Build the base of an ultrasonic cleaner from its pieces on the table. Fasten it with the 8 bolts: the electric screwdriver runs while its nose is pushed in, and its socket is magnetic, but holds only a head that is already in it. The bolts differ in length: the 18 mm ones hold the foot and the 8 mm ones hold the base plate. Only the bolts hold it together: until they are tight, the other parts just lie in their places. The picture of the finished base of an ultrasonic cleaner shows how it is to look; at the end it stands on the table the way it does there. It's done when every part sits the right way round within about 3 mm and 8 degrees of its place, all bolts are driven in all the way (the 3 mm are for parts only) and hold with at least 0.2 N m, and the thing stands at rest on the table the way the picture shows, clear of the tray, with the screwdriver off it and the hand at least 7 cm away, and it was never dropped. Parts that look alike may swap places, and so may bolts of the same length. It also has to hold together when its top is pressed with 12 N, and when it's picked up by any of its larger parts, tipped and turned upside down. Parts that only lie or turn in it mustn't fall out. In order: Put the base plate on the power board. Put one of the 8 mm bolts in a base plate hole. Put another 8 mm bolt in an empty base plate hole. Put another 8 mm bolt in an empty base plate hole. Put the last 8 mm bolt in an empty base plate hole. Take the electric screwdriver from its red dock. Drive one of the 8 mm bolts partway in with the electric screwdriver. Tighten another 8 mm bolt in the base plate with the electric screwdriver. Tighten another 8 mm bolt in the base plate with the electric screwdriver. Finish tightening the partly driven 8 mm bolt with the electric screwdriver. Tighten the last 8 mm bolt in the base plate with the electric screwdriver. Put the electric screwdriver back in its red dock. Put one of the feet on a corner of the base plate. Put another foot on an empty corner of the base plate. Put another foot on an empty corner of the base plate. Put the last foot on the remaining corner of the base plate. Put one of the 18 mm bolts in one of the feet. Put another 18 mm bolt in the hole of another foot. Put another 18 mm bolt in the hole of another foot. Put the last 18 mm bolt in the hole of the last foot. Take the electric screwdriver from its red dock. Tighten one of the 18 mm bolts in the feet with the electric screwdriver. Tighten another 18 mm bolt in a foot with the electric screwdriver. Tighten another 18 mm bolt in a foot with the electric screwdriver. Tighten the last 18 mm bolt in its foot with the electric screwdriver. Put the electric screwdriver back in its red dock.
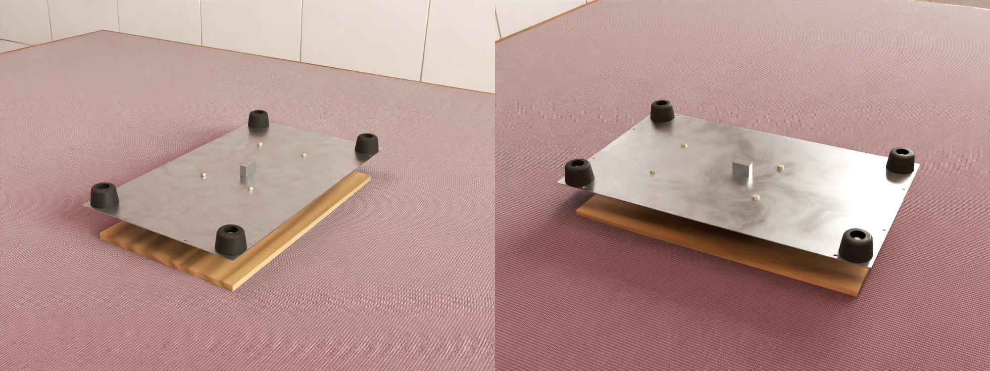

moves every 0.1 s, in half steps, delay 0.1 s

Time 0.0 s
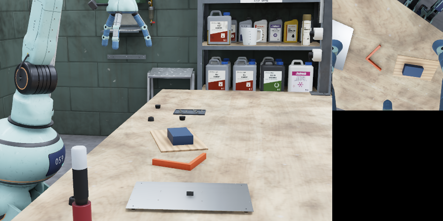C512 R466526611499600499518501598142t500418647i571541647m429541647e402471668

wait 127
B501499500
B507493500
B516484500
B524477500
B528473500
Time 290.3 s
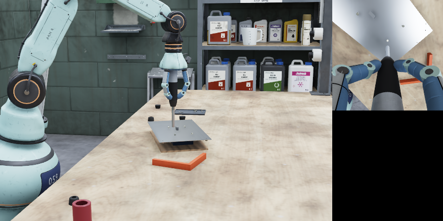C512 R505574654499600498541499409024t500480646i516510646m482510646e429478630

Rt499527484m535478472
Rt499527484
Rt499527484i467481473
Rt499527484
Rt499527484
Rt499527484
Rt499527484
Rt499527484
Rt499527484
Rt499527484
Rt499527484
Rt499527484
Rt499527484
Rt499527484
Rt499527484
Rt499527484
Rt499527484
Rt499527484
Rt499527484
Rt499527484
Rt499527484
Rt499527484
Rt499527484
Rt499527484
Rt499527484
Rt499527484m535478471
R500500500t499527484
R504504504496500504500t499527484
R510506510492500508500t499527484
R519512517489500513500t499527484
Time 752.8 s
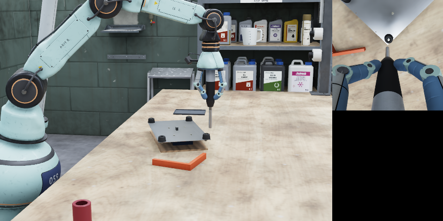C512 R536573643500600498591501541024t500480646i518509646m483511647e451494631

R492508508502500500500
R488512511502500502500
R488514511502500502500
R492512508
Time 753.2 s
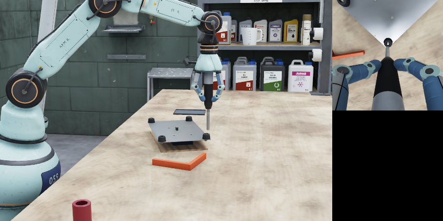C512 R534576645499600499591501541024t500480646i518509646m483511647e451494631

R494508506
R496506502
R498506500
R500504500
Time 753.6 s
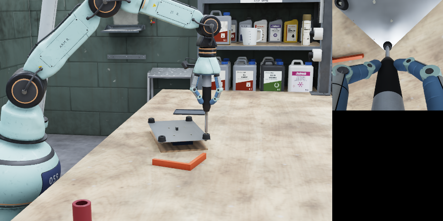C512 R533578646499600500591501541024t500480646i518509646m483511647e450494631

R500502500
R498504500
R498506500
R500508502i465482472
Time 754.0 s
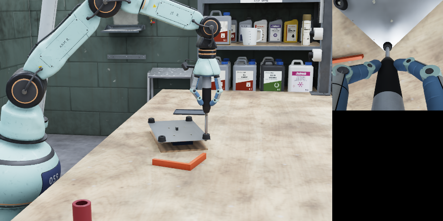C512 R533579646499600500591501541024t500481646i518509646m483511647e450494631

R500512502
hold
hold
R500506500
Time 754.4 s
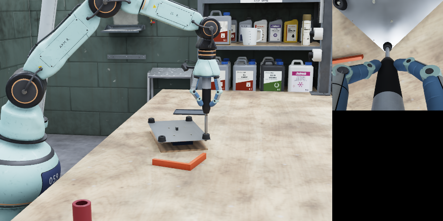C512 R533579646499600500591501541024t500480646i518509646m483511647e451494632

hold
Ri464482472
R500508500
R498508500
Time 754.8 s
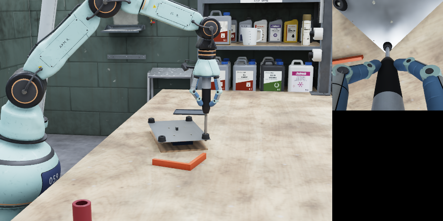C512 R532579646499600500591501541024t500481646i518509646m483511647e451494632

R498508498m535478471
hold
hold
R502508498
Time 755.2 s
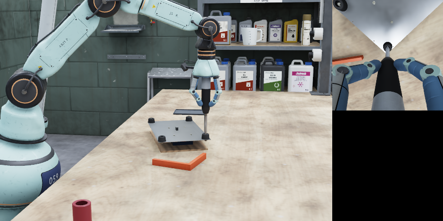C512 R532579646499600500591501541024t500480646i518509646m483511647e450494631

hold
hold
hold
hold
